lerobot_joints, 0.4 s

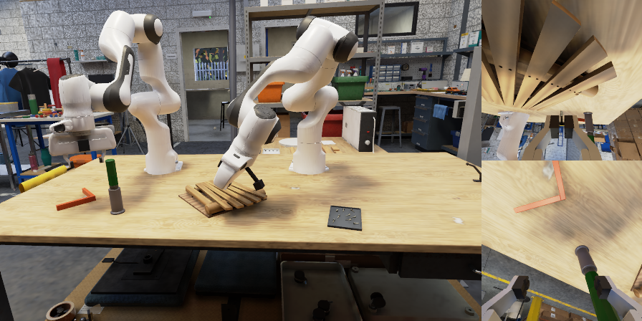R joints 46 2 -56 143 3 36 -46, 521 -441 179, 1 0 -100, -56 83 0, 80. L joints -20 37 48 126 8 29 -92, 525 42 98, -21 -46 -86, 95 -31 -6, 6. Camera 1460 197 436, -96 -11 -26, -10 99 -4
{"right_j1.pos": 46.4, "right_j2.pos": 1.8, "right_j3.pos": -56.0, "right_j4.pos": 143.1, "right_j5.pos": 2.6, "right_j6.pos": 35.9, "right_j7.pos": -46.0, "right_grip.pos": 99, "left_j1.pos": -20.0, "left_j2.pos": 36.9, "left_j3.pos": 48.2, "left_j4.pos": 125.8, "left_j5.pos": 7.8, "left_j6.pos": 28.8, "left_j7.pos": -92.1, "left_grip.pos": 8}

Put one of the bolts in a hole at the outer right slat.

{"right_j1.pos": 46.3, "right_j2.pos": 1.8, "right_j3.pos": -56.0, "right_j4.pos": 143.1, "right_j5.pos": 3.2, "right_j6.pos": 36.0, "right_j7.pos": -46.5, "right_grip.pos": 99, "left_j1.pos": -20.7, "left_j2.pos": 42.3, "left_j3.pos": 49.6, "left_j4.pos": 123.1, "left_j5.pos": 7.9, "left_j6.pos": 26.1, "left_j7.pos": -96.3, "left_grip.pos": 1}
